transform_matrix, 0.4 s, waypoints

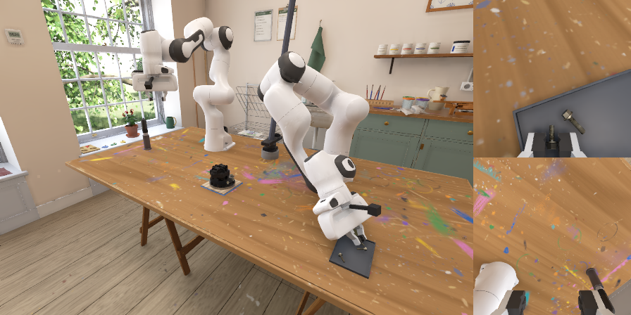R 432 -398 1111, 0 0 -100, 58 -82 0, 47. L 488 533 779, 25 66 -71, 93 -36 0, 11. Camera 1137 532 1252, -77 -52 -37, -56 83 0
right matrix: 0.818 0.576 0.000 0.432 0.576 -0.818 -0.001 -0.398 0.000 0.001 -1.000 1.111; gripper: 0.047
left matrix: 0.258 0.932 0.255 0.488 0.659 -0.363 0.659 0.533 0.706 -0.002 -0.708 0.779; gripper: 0.011

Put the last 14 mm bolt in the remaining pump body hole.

right matrix: 0.818 0.576 0.001 0.432 0.576 -0.818 -0.001 -0.397 0.000 0.001 -1.000 1.111
left matrix: 0.261 0.931 0.255 0.489 0.658 -0.365 0.659 0.532 0.706 -0.004 -0.708 0.803; gripper: 0.000
